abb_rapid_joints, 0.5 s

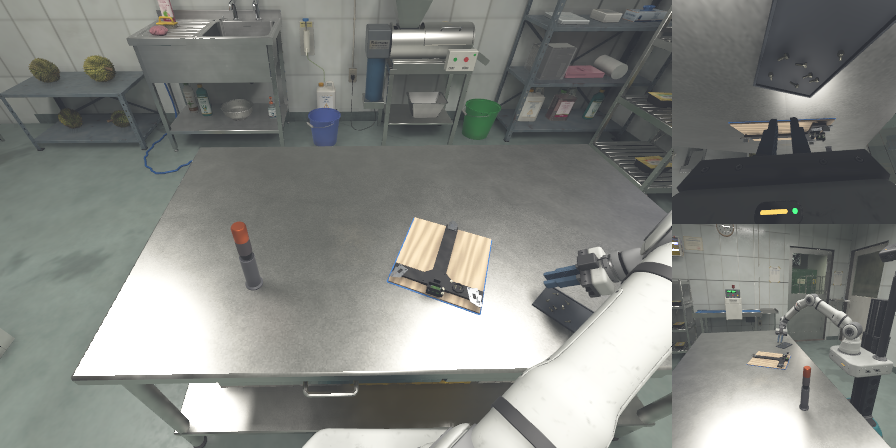R joints 54 57 76 38 75 39, 512 -391 64, 29 62 -73, -92 40 -4, 17. Torso joints 455. Base. Head 0 43. Camera 6 151 731, 73 1 -69, 1 -100 0
MoveAbsJ [53.8,57.1,75.7,38.3,74.8,39.0], vmax, fine, tool0;
g_MoveTo 17.2;
Set_torso [455.0];
Set_base [0.0,0.0,0.0];
Set_head [0.5,43.3];

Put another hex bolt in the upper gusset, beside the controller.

MoveAbsJ [58.7,70.2,58.0,43.6,89.0,41.7], vmax, fine, tool0;
Set_base [-0.1,0.0,0.0];
